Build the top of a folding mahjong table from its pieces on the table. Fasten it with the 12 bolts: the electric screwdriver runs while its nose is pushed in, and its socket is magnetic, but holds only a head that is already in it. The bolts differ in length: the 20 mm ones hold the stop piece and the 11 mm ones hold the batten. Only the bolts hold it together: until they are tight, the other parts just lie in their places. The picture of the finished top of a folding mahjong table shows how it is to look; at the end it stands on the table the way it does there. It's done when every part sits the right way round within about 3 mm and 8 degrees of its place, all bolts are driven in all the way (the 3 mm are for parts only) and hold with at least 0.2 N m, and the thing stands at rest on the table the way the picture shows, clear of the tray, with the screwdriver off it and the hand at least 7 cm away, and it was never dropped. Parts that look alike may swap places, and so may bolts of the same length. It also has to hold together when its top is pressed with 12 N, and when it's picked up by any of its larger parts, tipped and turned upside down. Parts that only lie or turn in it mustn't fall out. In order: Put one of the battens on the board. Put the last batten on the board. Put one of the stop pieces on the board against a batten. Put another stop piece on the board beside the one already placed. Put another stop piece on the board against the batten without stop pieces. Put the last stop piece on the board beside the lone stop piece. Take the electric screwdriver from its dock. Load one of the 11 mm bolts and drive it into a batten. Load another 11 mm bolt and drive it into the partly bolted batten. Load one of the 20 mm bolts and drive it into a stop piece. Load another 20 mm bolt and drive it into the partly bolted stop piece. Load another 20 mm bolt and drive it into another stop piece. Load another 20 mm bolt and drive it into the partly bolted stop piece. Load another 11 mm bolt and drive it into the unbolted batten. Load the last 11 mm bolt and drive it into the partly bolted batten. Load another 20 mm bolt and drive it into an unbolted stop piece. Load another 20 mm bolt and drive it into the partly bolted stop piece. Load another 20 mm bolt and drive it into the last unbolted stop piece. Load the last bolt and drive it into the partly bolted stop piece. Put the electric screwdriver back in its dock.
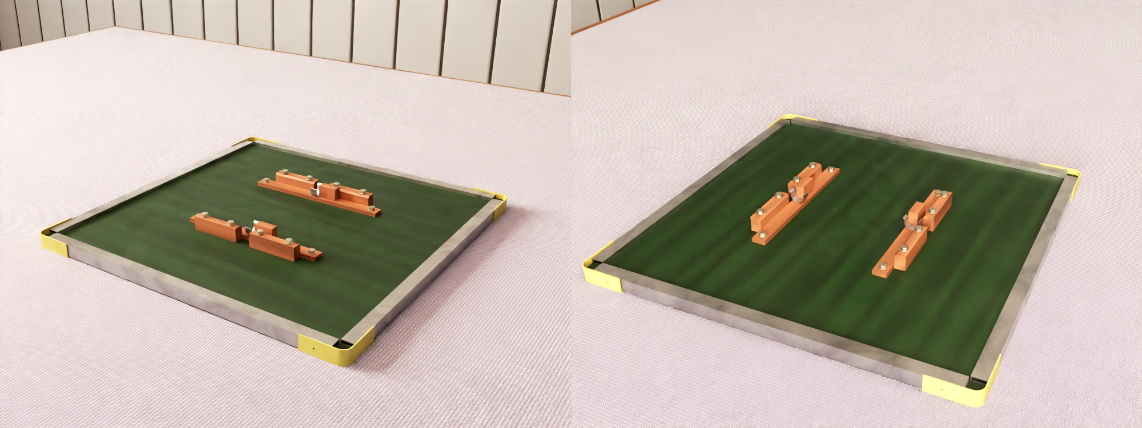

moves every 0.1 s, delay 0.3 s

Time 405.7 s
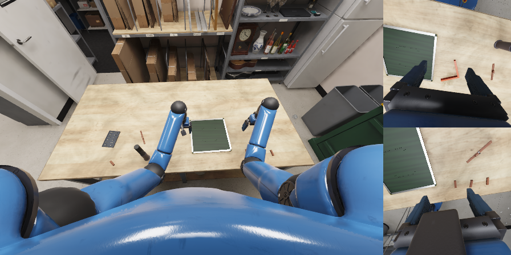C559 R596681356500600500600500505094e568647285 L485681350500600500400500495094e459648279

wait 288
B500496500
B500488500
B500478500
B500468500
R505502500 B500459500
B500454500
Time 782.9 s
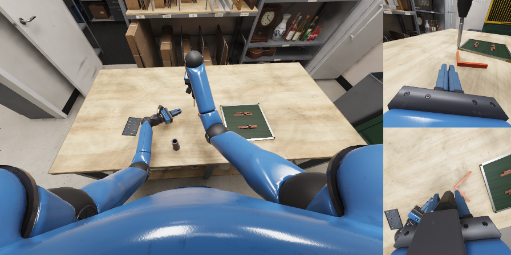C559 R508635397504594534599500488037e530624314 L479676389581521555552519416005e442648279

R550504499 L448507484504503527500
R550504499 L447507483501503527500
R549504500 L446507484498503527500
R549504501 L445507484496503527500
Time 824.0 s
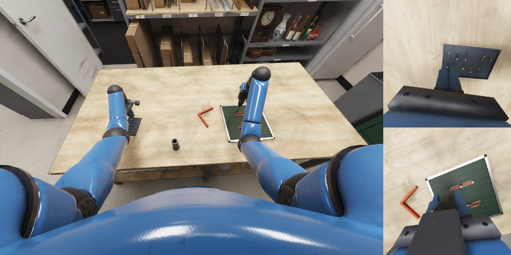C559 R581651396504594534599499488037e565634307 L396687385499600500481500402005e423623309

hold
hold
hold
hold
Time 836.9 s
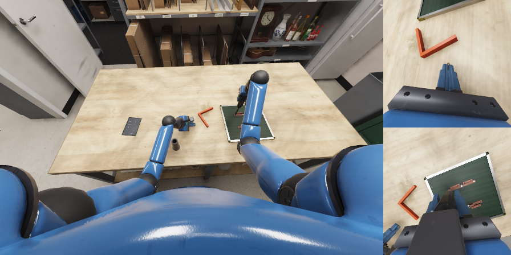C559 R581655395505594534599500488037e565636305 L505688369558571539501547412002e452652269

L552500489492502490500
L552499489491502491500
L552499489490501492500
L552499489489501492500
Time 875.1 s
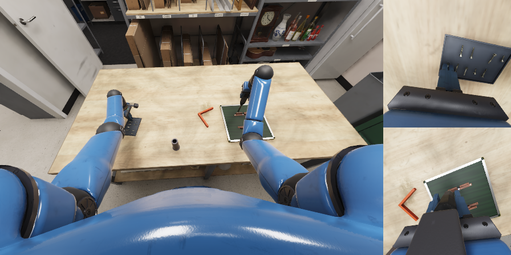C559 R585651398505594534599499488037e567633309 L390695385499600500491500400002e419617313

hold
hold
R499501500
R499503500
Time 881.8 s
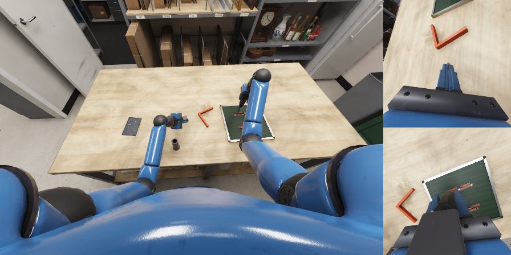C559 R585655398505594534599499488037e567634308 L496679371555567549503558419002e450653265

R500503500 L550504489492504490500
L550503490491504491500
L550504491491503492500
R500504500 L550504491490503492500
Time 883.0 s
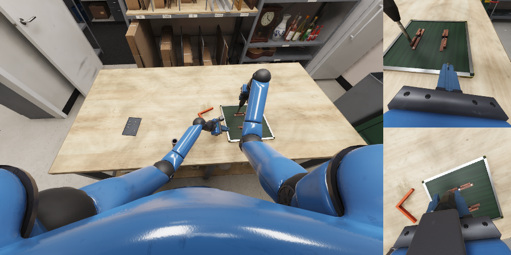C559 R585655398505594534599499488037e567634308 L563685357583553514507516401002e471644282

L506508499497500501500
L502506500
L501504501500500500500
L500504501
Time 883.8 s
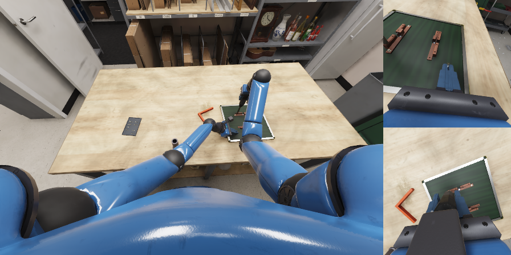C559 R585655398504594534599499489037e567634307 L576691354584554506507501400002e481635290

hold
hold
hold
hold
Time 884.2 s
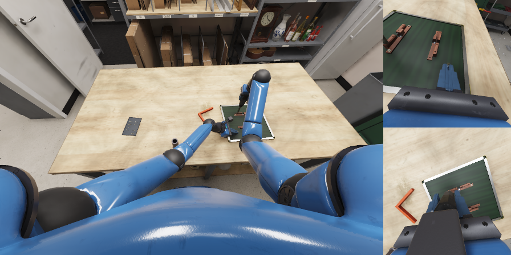C559 R585656399505594534599499488037e567634308 L576691355585553506507501400002e481635291

hold
hold
R500503500
R500500500
R500498501
R500499501
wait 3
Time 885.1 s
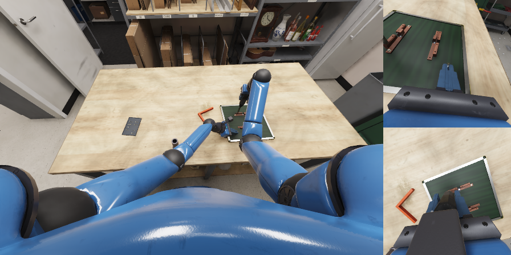C559 R585655398505594534599499488037e567634308 L576691354585553506507501400002e481635291

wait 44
L499505500
L499507500
hold
hold
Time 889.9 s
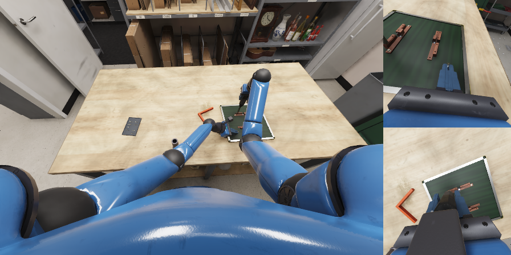C559 R585655398505594534599499488037e567634308 L576691354585553506507501400002e481635290

hold
hold
hold
hold
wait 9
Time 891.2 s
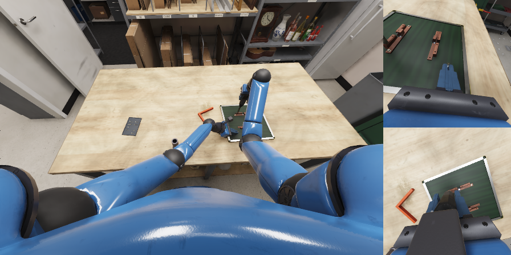C559 R585655399505594534599499488037e567634308 L576691355585553506507501400002e481635291

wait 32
R500498500
R500497500
R500493500
R500487500
R496483500 L499506500
R489482500 L499503500
R477483500 L494497503501499500500
R464485500 L488490506502498497500
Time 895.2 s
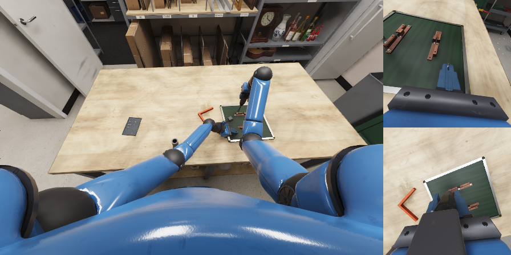C559 R585652398505594534599499488037e567633309 L576691355585553506506501400002e481635291

R456486499 L478483510503497494500
R453487498 L468481515504496492500
R453488498 L462481518504495491500
R454489500 L459482520504494490500
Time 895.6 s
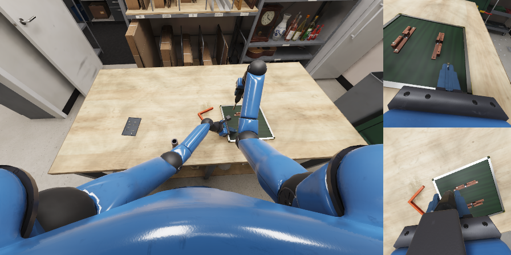C559 R574645398504594534599500488037e562632310 L573689355585552508508502400002e478637288

R454489500 L458483522505493490500
R454489500 L458483522505493491500
R454489499 L458484521504493492500
R454489498 L457486521504493492500
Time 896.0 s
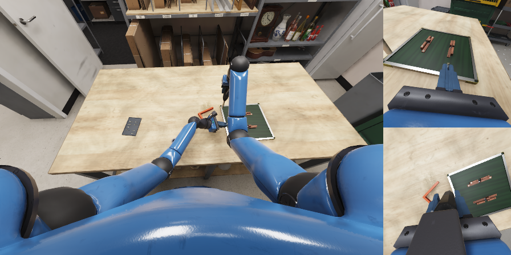C559 R551640398505594534599499488037e553631312 L555680365591537519518507402002e468643284

R454489499 L456491522503493492500
R454489500 L456495522502492493500
R454489500 L456499521501492494500
R455489499 L455502521500492494500
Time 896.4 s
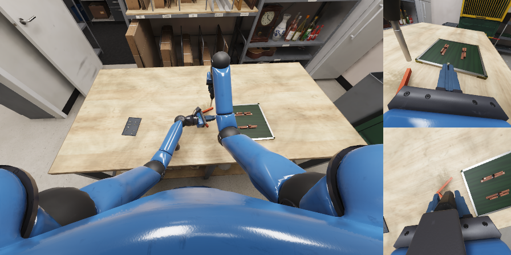C559 R531635398505594534599499488037e542628314 L536674375592524531529510405002e459647281

R458490499 L455502522499491494500
R462492500 L456502522499491494500
R468495499 L458503521500492494500
R473498499 L463503519500492495500
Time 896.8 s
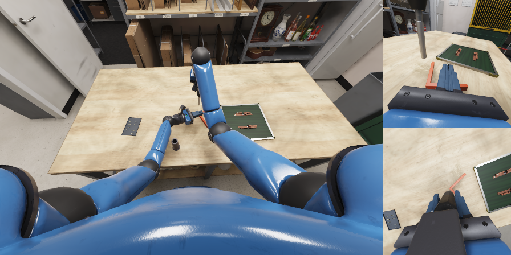C559 R513632398505594534599499488037e531623316 L518674383590516541540508409002e453647282

R480500499 L472502514499494496500
R487500498 L482501508499496498500
R494500498 L491500504500498499500
hold
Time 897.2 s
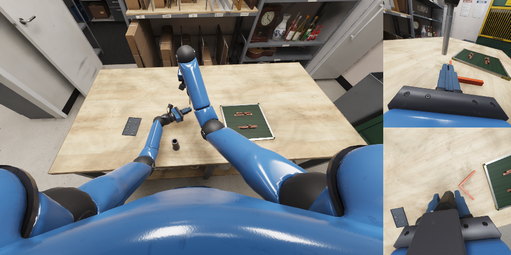C559 R497630398505594534599499488037e523618316 L498675393584508553553502415002e448645286

R500498499
hold
hold
hold
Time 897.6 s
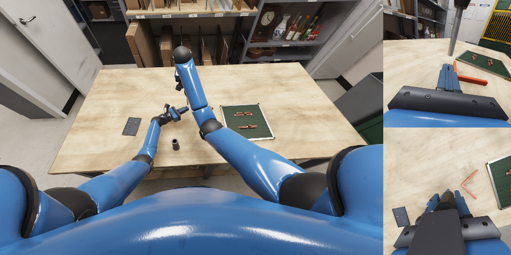C559 R494631398505594534599499488037e521617316 L495675395583506555555501417002e446644288

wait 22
R500500499
R500505499
R500509498
R500508499
R500505500 L500499499
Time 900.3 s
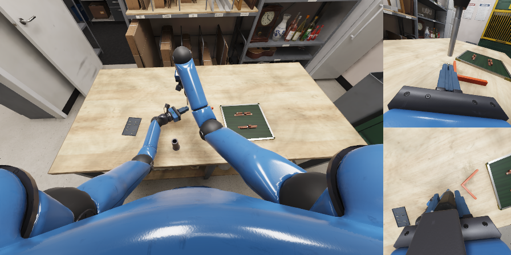C559 R494631398505594534599499488037e521618316 L495676395583507555555501416002e446644288

R500503499
R500501499
R500500500
R500500501 L500498500
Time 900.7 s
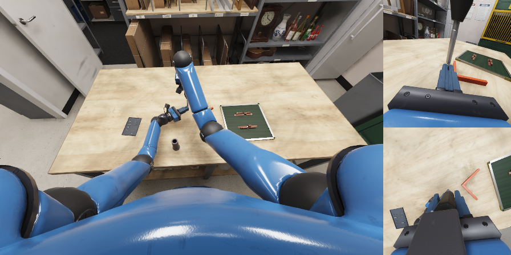C559 R494635398505594534599499488037e522619315 L495676395583507555555501416002e446644288

R499500500
R498499498
R499499496
R501499496 L500498499
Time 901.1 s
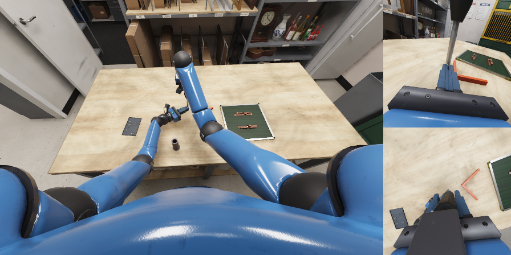C559 R494636398505594534599499488037e522619315 L495676395583507555555501417002e446644288

R503500499
R503500502
R501500503
R499500502
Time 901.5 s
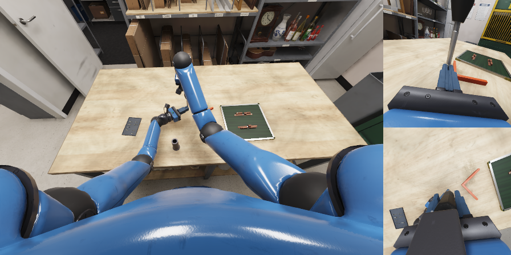C559 R494635397505594534599499488037e522620314 L495676395583507555555501416002e446644288

R498501500
R499502498
R500503498
R500504499
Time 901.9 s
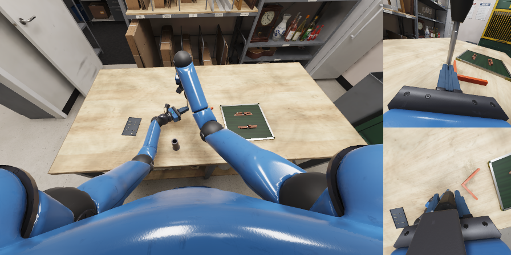C559 R494636398505594533599499488037e522619315 L495676395583507555555501417002e446644288

R500504500
hold
hold
hold
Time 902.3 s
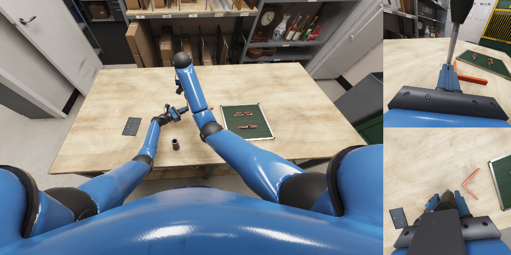C559 R494637398505594533599499488037e522620315 L495676395583507555555501417001e446644288

hold
R500501499
R500499499
R500498500
hold
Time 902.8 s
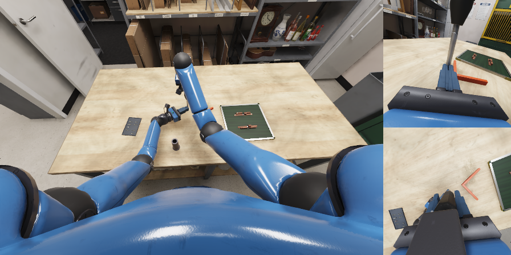C559 R494637398505594534599499488037e522620314 L495676395583507555555501417001e446644288

hold
R500499499
hold
hold
hold
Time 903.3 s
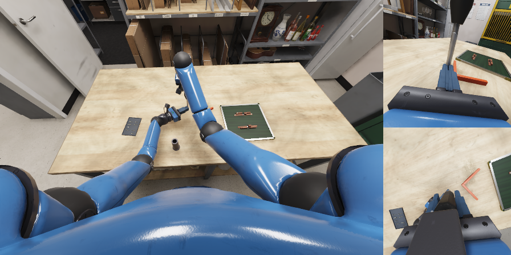C559 R494636398505594534599499488037e522620315 L495676395583507555555501417001e446644288

hold
hold
hold
hold
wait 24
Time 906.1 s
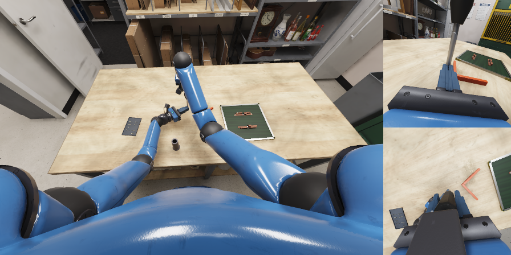C559 R494636397505594534599499488037e522620314 L495676395583507555555501417001e446644288

hold
hold
hold
hold
L500499499500500500514
L500499499500500500511
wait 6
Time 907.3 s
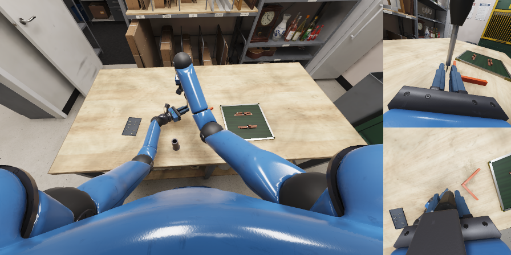C559 R494636398505594534599499488037e522620314 L495675395583507555555501416013e446644288

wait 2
R500497500 L499500499
R500495500 L497499497
R506493499 L492499494502500502500
R515492499 L486499492505501505500
R527495500 L482500492510502510495
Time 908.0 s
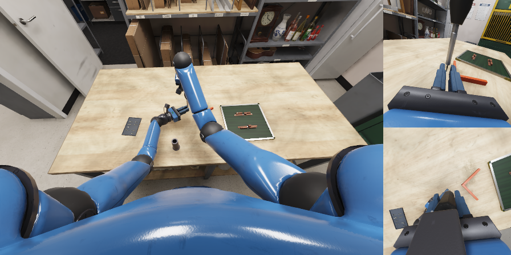C559 R494636398505594534599499488037e522620314 L494676395583507555555500416012e446644288

R540500501 L480501493517503516500
R547504501 L478502494522505521500
R548505500 L478503495524506526500
R548504500 L478503496526507528500
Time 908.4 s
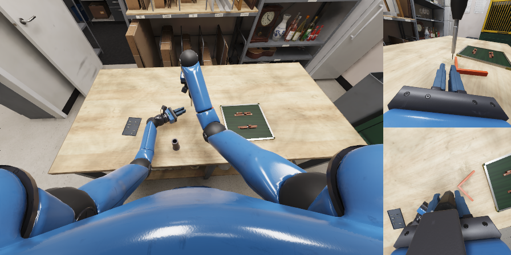C559 R501634398505594534599499488037e526621315 L489676392583509554553512416012e444646284

R548504499 L477503497526509528500
R548504499 L477504497525510528500
R548504499 L478504497524511528500
R548504500 L478504496523511528500
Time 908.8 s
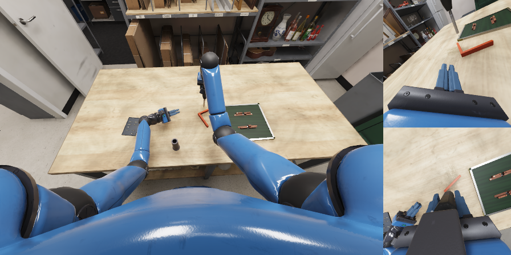C559 R524637398504594534599500488037e536626314 L477677390582523552527564428005e441647282

R548505500 L478503496523512528500
R547504500 L477504496522514528500
R546504500 L477503497520515527500
R547504500 L476503497519515527500
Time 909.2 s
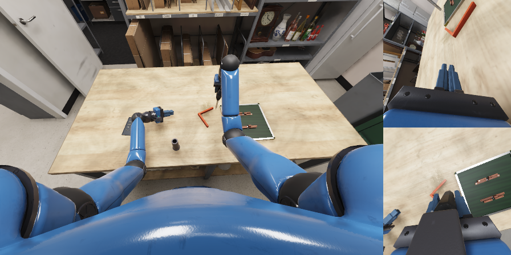C559 R543639398504594534599500488037e548630313 L468679389578537550489587453005e438647282

R548504501 L476504497518516528500
R548504501 L476504496517518527500
R548503501 L476504496515519527500
R544504500 L476503497513519527500
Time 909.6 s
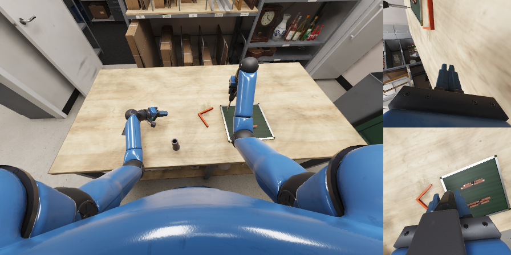C559 R564642398504594534599500488037e558631312 L458681387570553547445583489005e436647282

R536505500 L476502497512519526500
R524505500 L475502496511520525500
R511503500 L475504495509521524500
R502501499 L475504495507522524500
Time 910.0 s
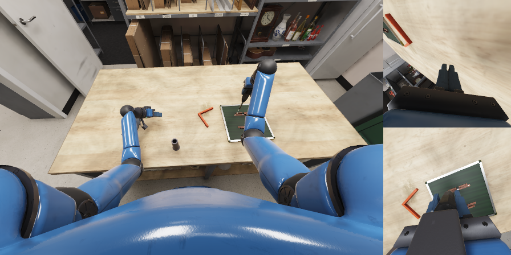C559 R587645399504594534599500488037e568630311 L445683386556571543417547530005e435646284

L474503496505523524500
L474502496503523523500
L475503495501523521500
L475502494499524520500
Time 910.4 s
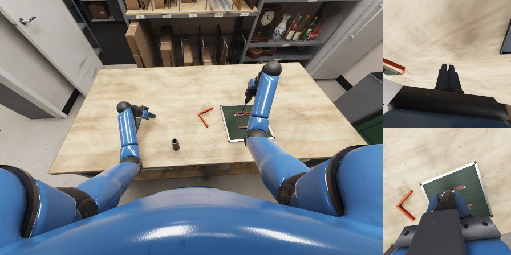C559 R592647399504594534599500488037e571629311 L436684384542582538420514558005e434645285

L475502494497525520500
L475503494495525518500
L476503494493525516500
L477501494491524514500
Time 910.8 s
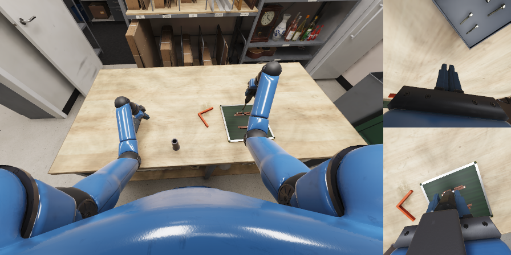C559 R592647399505594534599499488037e571629311 L423686382523594526451488586005e432642290

L479501494490521512500
L484501495491516508500
L490500497494511505500
L494499498497506503500
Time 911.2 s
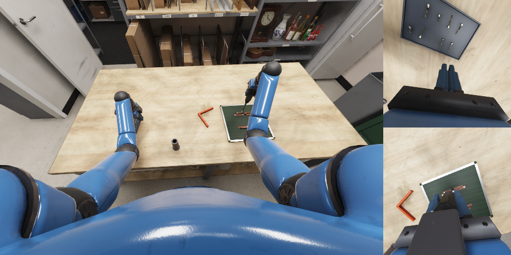C559 R592647399505594534599499488037e571629311 L412687379507599508489492599005e431637297

L498499499498502501500
hold
hold
hold
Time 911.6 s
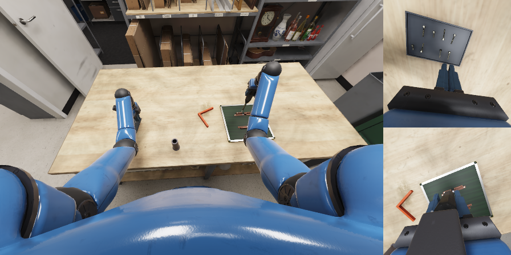C559 R592647399505594534599499488037e571629311 L408687378501600499504501600005e430633301

hold
hold
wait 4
L499499499
hold
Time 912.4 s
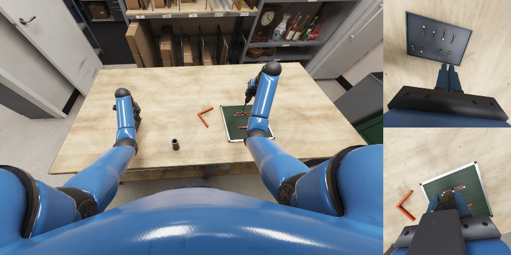C559 R592647399505594534599499488037e571629311 L408687378501600499504501600005e430633302

hold
hold
hold
hold
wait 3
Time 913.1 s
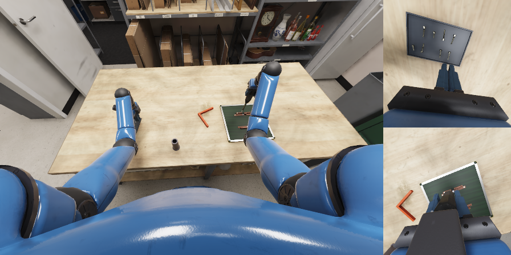C559 R592647399505594534599499488037e571629311 L408687378501600499504501600005e429633302

hold
hold
hold
hold
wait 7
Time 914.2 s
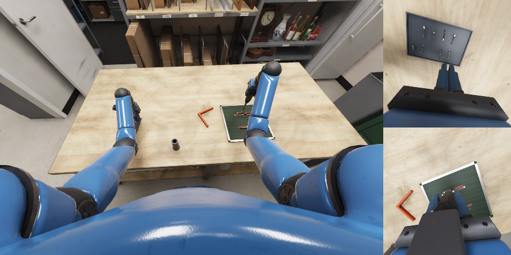C559 R592647399505594534599499488037e571629311 L408687378501600499504501600005e429633302

hold
hold
hold
hold
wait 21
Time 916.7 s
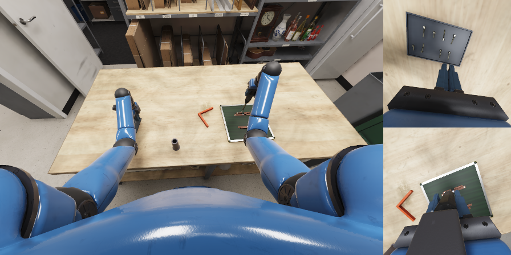C559 R592647399505594534599499488037e571629311 L408687378501600499504501600005e429633302

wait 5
R500499499 L499502500500500499500
R499502498 L495507500500500496500
R499504497 L492510500501499493500
R499503498 L490511499501499492500
R500502499 L491509499500500494500
R500501499 L495507500
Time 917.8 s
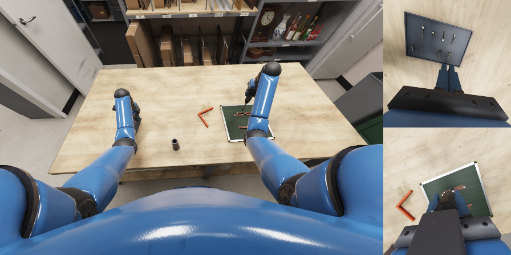C559 R592648399504594534599500488037e571630311 L407688378503600499504501600005e428632302

R500501499 L500506500
R501500500 L501504500
L500503499500500501500
R499497500 L498501499500500504500
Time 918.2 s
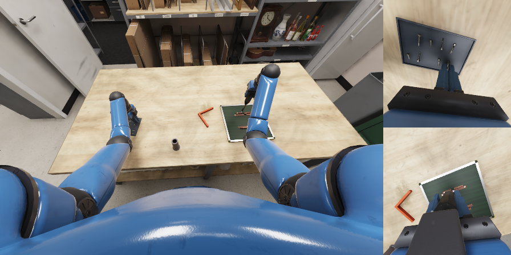C559 R592650399505594534599499488037e571631310 L404693378512599499504501600005e424629304

R498498500 L497500499501500506500
R498498498 L497500500501500507500
R499498497 L498501500500500506500
R500498497 L499502499
